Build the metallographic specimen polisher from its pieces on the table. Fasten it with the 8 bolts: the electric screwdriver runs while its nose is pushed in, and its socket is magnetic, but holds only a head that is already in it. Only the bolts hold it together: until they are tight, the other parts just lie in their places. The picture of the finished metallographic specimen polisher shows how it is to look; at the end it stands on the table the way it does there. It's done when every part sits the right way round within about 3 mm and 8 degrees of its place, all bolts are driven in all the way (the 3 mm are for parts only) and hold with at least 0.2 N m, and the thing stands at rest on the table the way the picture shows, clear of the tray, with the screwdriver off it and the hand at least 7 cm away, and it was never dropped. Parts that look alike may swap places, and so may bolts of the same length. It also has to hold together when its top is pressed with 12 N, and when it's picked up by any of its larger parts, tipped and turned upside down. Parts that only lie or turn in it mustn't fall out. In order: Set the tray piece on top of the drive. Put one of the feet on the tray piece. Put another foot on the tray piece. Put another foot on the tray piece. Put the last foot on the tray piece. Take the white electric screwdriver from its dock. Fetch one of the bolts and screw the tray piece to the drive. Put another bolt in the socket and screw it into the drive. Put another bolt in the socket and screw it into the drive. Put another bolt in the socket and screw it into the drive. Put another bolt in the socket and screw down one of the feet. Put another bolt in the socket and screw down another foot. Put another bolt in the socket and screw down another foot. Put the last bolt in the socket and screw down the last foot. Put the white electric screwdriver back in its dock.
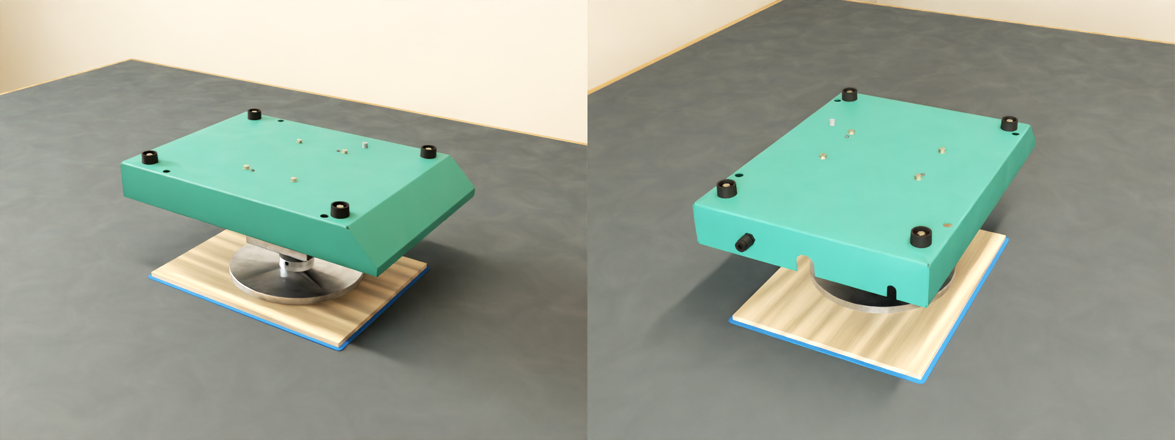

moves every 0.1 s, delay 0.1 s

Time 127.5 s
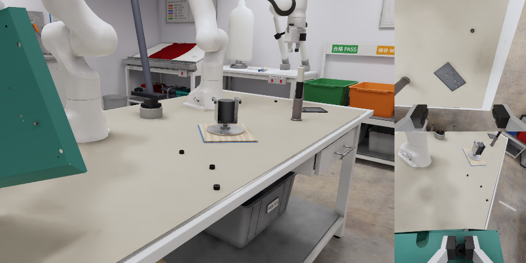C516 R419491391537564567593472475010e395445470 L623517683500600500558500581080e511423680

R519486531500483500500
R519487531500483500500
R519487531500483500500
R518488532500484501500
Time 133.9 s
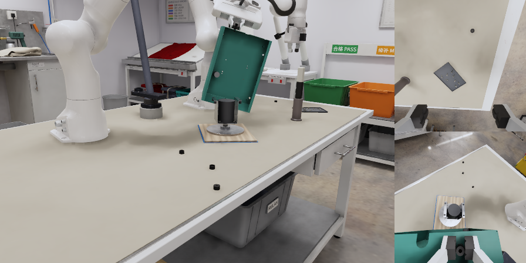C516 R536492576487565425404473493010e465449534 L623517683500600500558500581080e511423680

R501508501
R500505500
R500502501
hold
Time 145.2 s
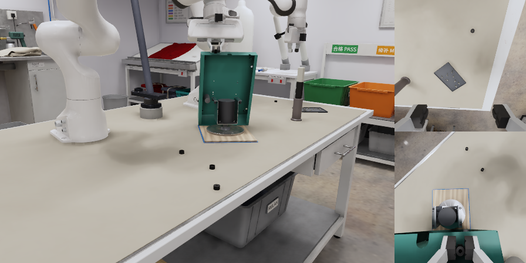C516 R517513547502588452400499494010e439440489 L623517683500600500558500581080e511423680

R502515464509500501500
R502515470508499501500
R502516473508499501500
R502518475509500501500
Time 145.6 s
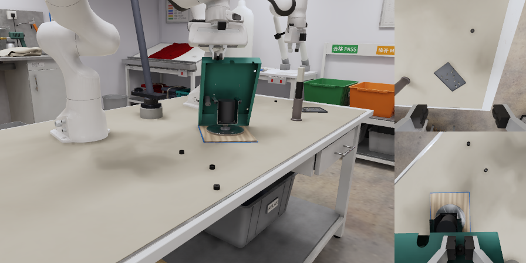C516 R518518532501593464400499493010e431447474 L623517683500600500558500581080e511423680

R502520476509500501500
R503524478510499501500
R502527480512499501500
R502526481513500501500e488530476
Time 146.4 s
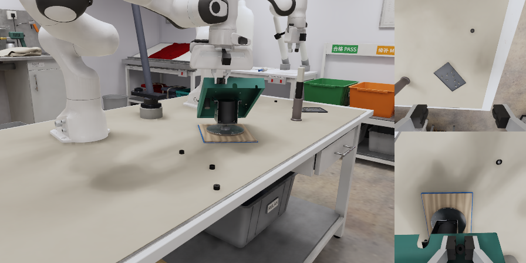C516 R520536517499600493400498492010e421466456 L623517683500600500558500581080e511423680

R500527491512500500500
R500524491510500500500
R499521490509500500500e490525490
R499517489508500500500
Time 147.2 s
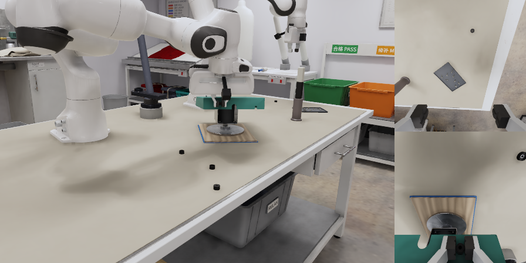C516 R519554510498598521400500491010e413484448 L623517683500600500558500581080e511423680

R500507496504500501500
R500507497504500501500
R500506497504500500500
R500506498503500500500
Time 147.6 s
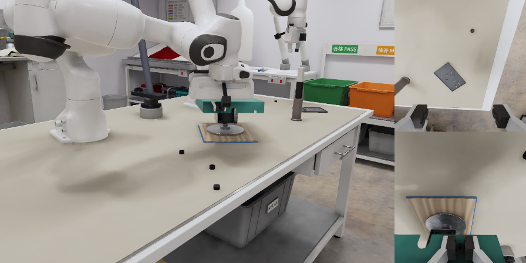C516 R519557509497596528400500490010e412488447 L623517683500600500558500581080e511423680

R500505498503500500500
R500505498503500501500
R501505498503500500500
R501505499503500500500
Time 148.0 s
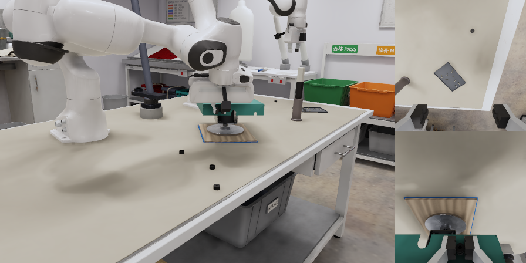C516 R519559509497595532400500490010e411491447 L623517683500600500558500581080e511423680

R500507500502500500520
hold
R500503500501500500500
R500500500
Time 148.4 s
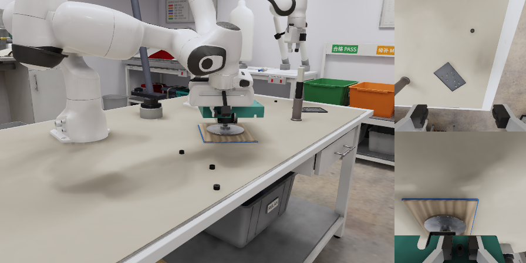C516 R519561508497594534400500491026e411493447 L623517683500600500558500581080e511423680

hold
hold
hold
R501493497
R501483494500500500518
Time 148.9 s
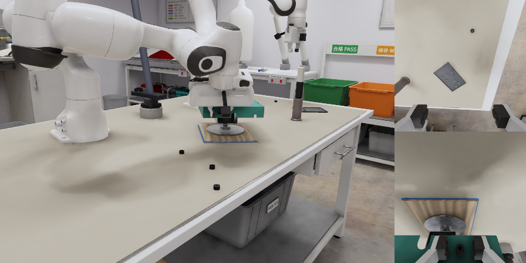C516 R519561509497594535400500490030e411493447 L623517683500600500558500581080e511423680

R498477499499501499500e493492501
R494476510497501498500
R490481525495501495500
R488487538492501491500e496487502
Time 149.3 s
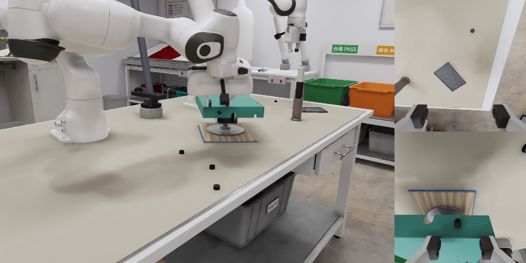C516 R518553509499594533400502491048e408489447 L623517683500600500558500581080e511423680

R485491546491501490500
R484491548491501490500
R483491548491502489500e509481505
R483492548491502489500
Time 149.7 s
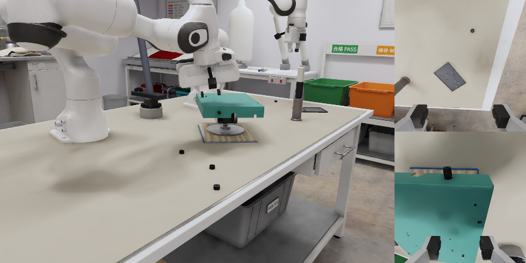C516 R512548526512597521401514492048e408482448 L623517683500600500558500581080e511423680

R483492548492501490500
R483492547492501490500e525478511
R487497540493501491500
R492502531494500493500
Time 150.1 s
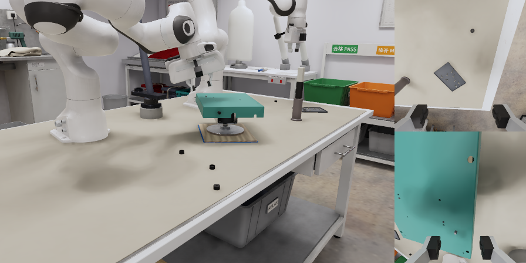C516 R504544549530595507405530493048e416473452 L623517683500600500558500581080e511423680

R498507517
R501510507
R502509501500500500500
R501506500
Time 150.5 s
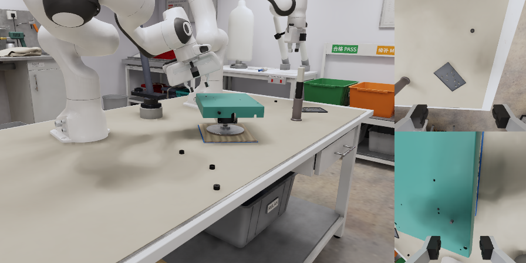C516 R503548555534594503406534491048e425469456 L623517683500600500558500581080e511423680

R501503499
R501502499
hold
hold
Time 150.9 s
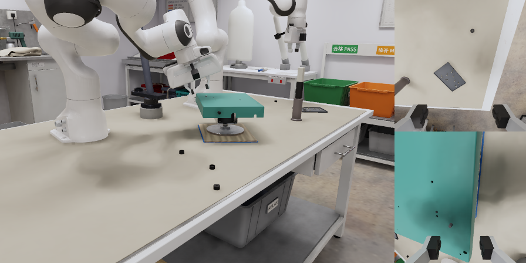C516 R504549555534594502407534491048e426469456 L623517683500600500558500581080e511423680

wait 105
L500503501500499500460
L498511505500498500460
L496522509500497500460
L494534514500496500460
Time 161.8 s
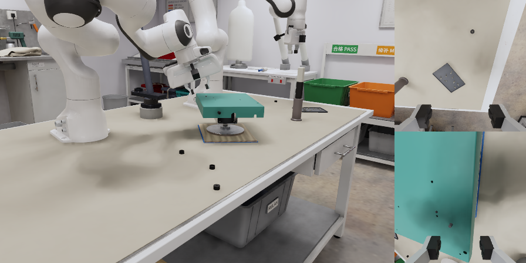C516 R504549555534594503407534491048e426469456 L622520684500600500557500582063e512423680

L493541518500495500472
L492545520500494500500
L490546520500494500500
L488547519500494499500
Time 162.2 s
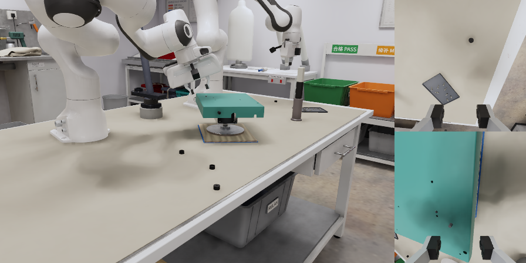C516 R504549555534594503407534491048e426469456 L620534691500600500551500586040e520422678

L488547518500494499500
L489547519500494500500
L491547521500493500500
L492545521500493499500
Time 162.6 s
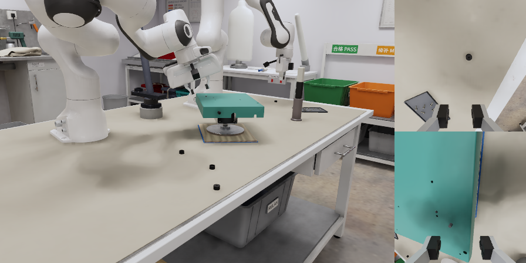C516 R504549555534594503407534491048e426469456 L615557700499600499542501591028e535423674

L493543519501495499500
L495537514501496500500
L496529508501497500500
L498520504
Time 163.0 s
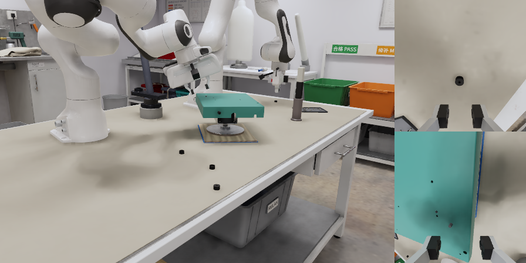C516 R504549555534594503407534491048e426469456 L612573707500600499535501594028e556431668

L499514501
L500508500
L500504500
L500502500
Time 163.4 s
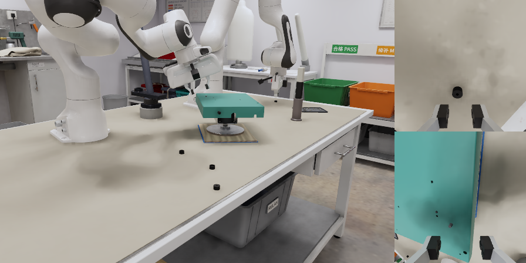C516 R504549555534594503407534491048e426469456 L612579708500600500535500594028e563434668

L500502500
hold
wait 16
R500499500500500500480 L500501500500500500496
R497491499500501501500 L500506498
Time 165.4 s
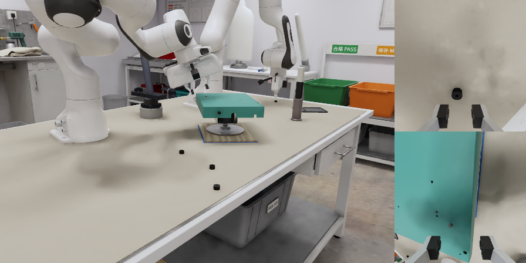C516 R504549555534594503407534491048e426469456 L612579708500600500535500594028e564435669

R495483498500502502500 L500512496
R499482495501506505500 L499514496500500500507
R505488493502511509500e502501500 L499513498
R508491491503514512500
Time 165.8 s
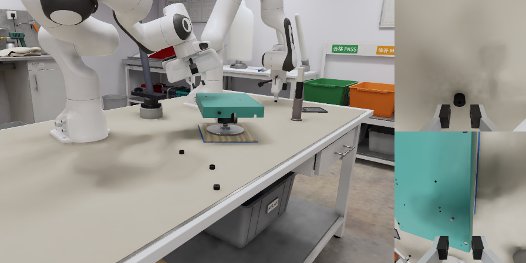C516 R503543554531595502405531495028e423468456 L611583707500600500535500594024e567437669

R508492491503514512500 L500503500500500500476
R508492490502515512500
R508492491502514512500
R508491492502514512500
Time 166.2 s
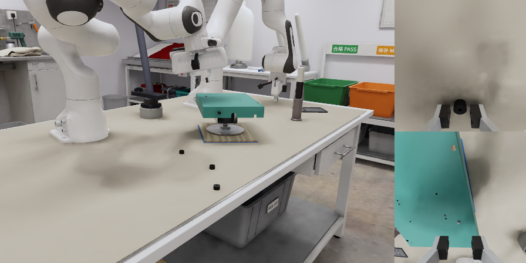C516 R505540551517599501402517514028e426468457 L611585706500600500535500594024e569439670

R507491492502514512500
R508492492503514512500 L500500499
R508493492504514511500
R509493491504514511500e506505500
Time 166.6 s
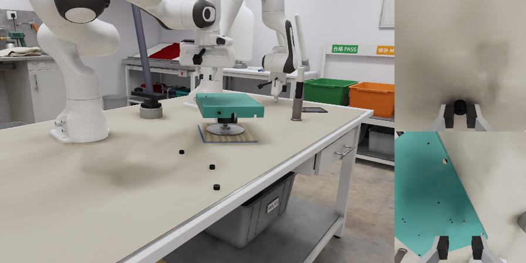C516 R509536547497600504407496537028e429467459 L611585706500600500535500594015e569439670

R509493492505514510500
R509493492507514510500
R509492492508515509500 L500499500
R509491492508515509500 L501490500
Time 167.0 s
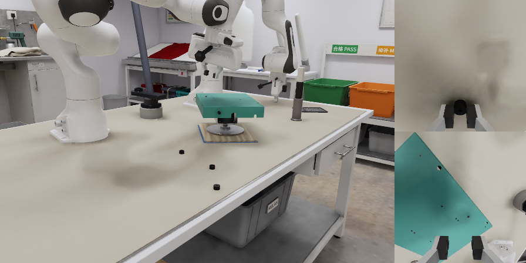C516 R513533543484598514419479554028e431469458 L611585706500600500535500594015e569439670

R509491493508514508500 L502479497499501501500
R509491493509514508500 L503471484495501502500
R509491492509514508500 L504470468491502504500
R509491492509514508500 L505469457489503504500
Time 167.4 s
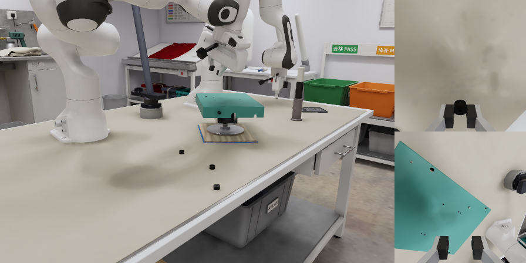C516 R516529540476592530436462567028e430472457 L612578704499600497535503593015e562434668

R509490492509514508500e497512494 L504471453488503505500
R508490492510514507500 L502472450488502505500
R508491492510514506500 L500473448488503506500
R509491492511514505500 L497474447488503506500
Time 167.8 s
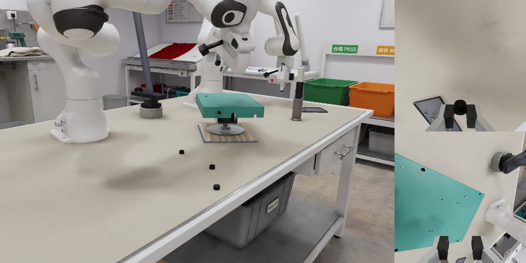C516 R520526537474585545453448572028e429476454 L614567687494598484538518591015e548427667

R510490492511514504500 L494476446488503505500
R511491491512515503500 L491477446489502505500
R510491492512514503500 L489478447489503505500
R509491492512514502500e486519492 L487477449489503505500
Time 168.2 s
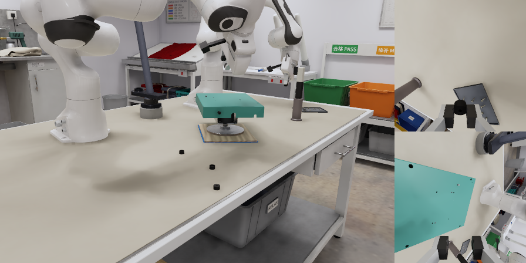C516 R524521534481574565475433569028e424481451 L612555662485593467539536585015e537423668

R509490493512514502500 L485477449489502505500
R509491492512515502500 L482478450489502505500
R509492493512515502500 L480479450489503506500
R510491492512515501500 L478480451489503506500
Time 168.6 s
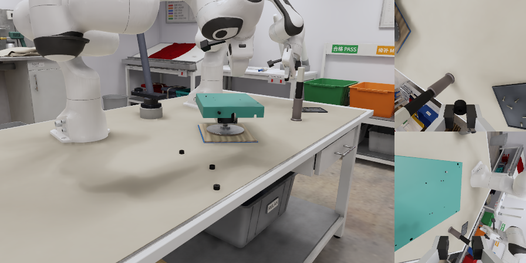C516 R528517531493561579491421560028e419488448 L606546641477586454539551577015e529422669

R510490492513514500500e485511496 L476480452490502506500
R510490491512514499500e484505497 L473480452489502506500
R510491491512515498500 L471479452489503506500
R510490492512515497500e484507498 L468479454489503506500
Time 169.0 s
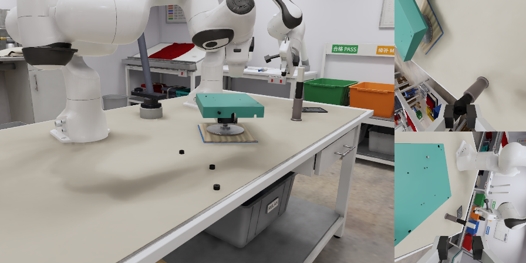C516 R532513527510546588503411546028e413493447 L596538621469576443536565567015e523422671

R510490491512515495500e486503499 L467479456488502506500
R510490492511514495500e487501499 L466478458487502507500
R510491491511515495500e489505499 L467477458487503508500
R510490491511515495500 L467476457487503508500
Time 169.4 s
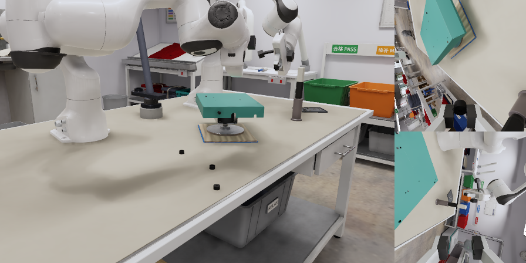C516 R537509524531529590506404528028e407495446 L582529602460563433532578554015e517422673

R510491490511515495500e493513499 L465477456487503509500
R511491490511514495500e496513499 L468477455487503509500
R511491490511514495500 L472479454487503509500
R512492495510512496500 L478480451487503508500
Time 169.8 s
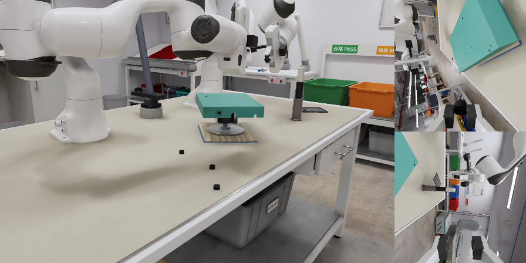C516 R541506520549514586504401514028e404499446 L570520586451547427526588540015e516422674

R512494501507510497500 L483482448488502508500
R511496507504506498500 L487483447489502508500
R509499509 L489485446490502507500
R507500508 L490485445490502507500
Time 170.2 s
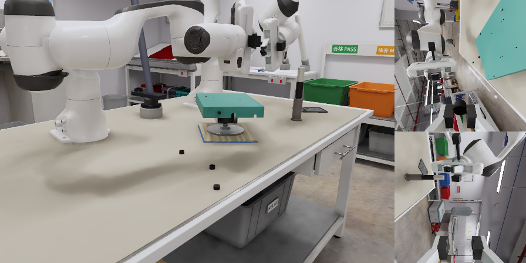C516 R546502519563501578500400501028e407506446 L561512565443528423516596523015e522421666

R504500505 L489486444490501508500
R502500503 L489487446491501508500
R501500502 L489488449491501507500
L492492462493501505500
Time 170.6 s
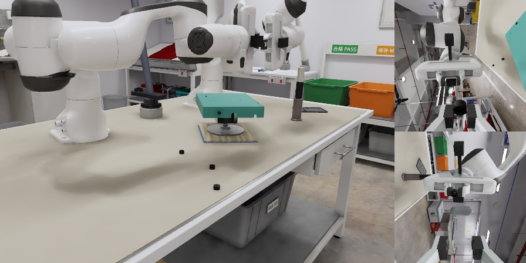C516 R548502521563500577500400500028e410506446 L556505540438510422506600508015e530423652

L495496477496500503500
L498498488498499502500
L499500492
L500501496499500501500
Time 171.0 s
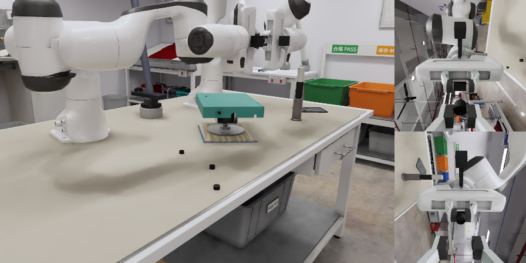C516 R548502522563500577500400500028e410506446 L554502529436501423501600501015e533426644

hold
hold
hold
hold
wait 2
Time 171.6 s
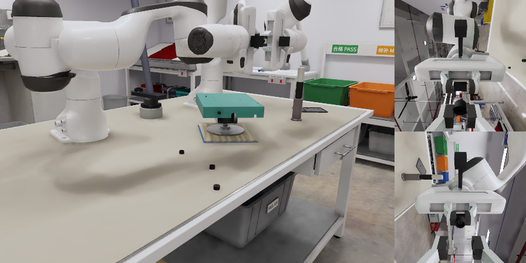C516 R548502522563500577500400500028e410507446 L553502527436500423500600500015e534426643

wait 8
R502500502
R506500507
R509500511
R509500511
R508500508
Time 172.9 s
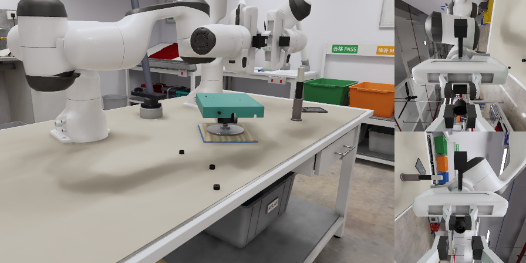C516 R550502524563500577500400500028e414506446 L553502527436500423500600500015e534426643

R506500505
R504500504 L500500500
hold
hold
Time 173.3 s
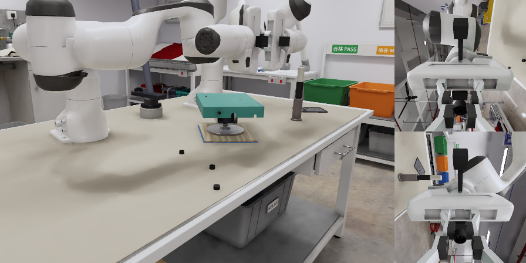C516 R553502527563500577500400500028e418506447 L553502527436500423500600500015e534426643

R500500500500500500472
hold
hold
hold
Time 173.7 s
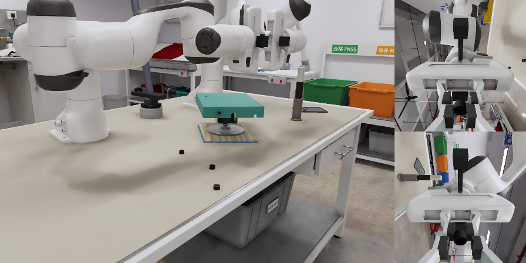C516 R553502527563500577500400500027e418506447 L553502527436500423500600500015e534426643

hold
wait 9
L500500500500500500515
L500500500500500500513
hold
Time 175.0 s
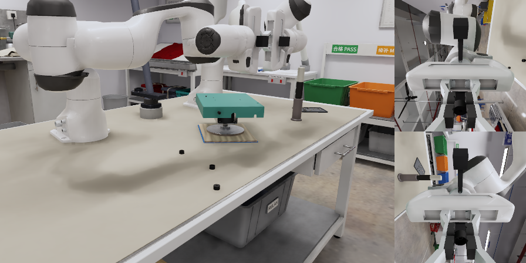C516 R553502527563500577500400500014e418506447 L553502527436500423500600500015e534426643

hold
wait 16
L502500503502500498500
L505499507504500496500
L509498512508501493500
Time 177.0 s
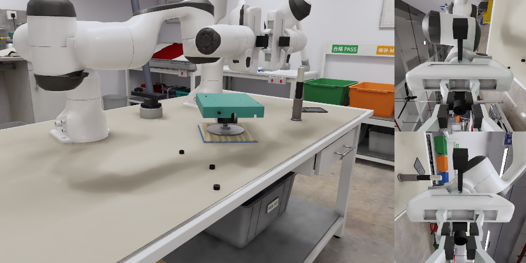C516 R553502527563500577500400500014e418506447 L553503527436500423500600501028e533426644

L512498516511502490500
L513497519513502488500
L513498520514502488500
L513498521514503488500
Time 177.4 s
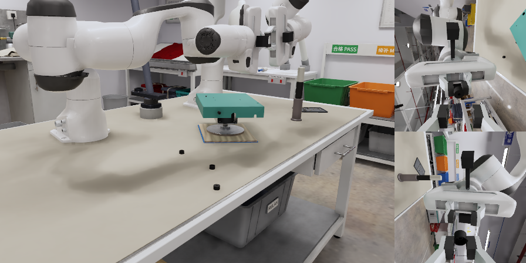C516 R553502527563500577500400500014e418506447 L558502534436520426513598515028e530424650

L515498521514503487500
L515497521513502487500
L514496521513502487500
R495500495 L514497521514503487500
